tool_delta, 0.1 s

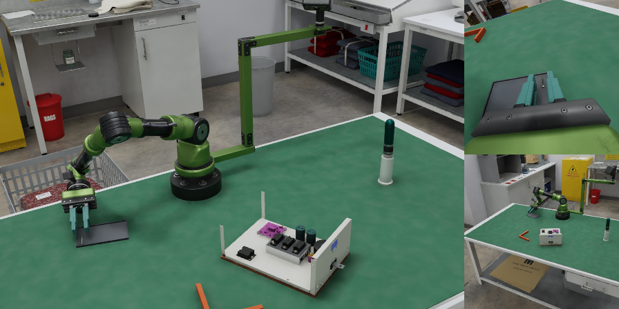R -475 869 1256, 19 42 -89, -98 0 -21, 24. Camera 905, -2 46 89, 100 4 0

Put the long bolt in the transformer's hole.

R497500501499500501500
